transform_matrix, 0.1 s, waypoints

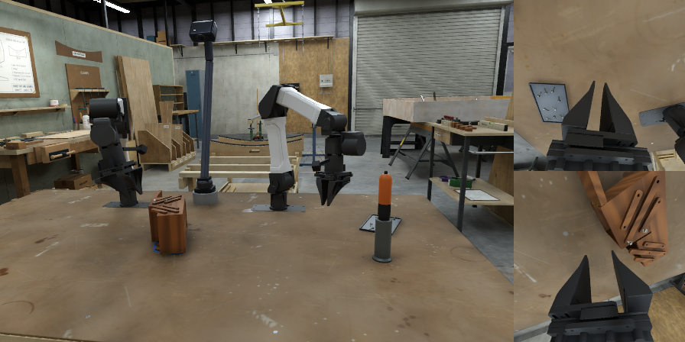R 398 -82 150, 5 22 -97, 0 97 23, 40. L 260 467 89, 14 -2 -99, -52 -85 -6, 16. Camera 1331 450 419, -96 -17 -21, -17 99 -3
right matrix: -0.999 0.001 0.046 0.398 0.011 0.974 0.225 -0.082 -0.045 0.225 -0.973 0.150; gripper: 0.040
left matrix: 0.842 -0.520 0.141 0.260 -0.523 -0.852 -0.018 0.467 0.129 -0.059 -0.990 0.089; gripper: 0.016

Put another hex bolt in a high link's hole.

right matrix: -0.999 0.002 0.045 0.398 0.012 0.973 0.230 -0.083 -0.043 0.231 -0.972 0.151
left matrix: 0.884 -0.458 0.094 0.247 -0.460 -0.888 0.002 0.512 0.083 -0.045 -0.996 0.078; gripper: 0.017
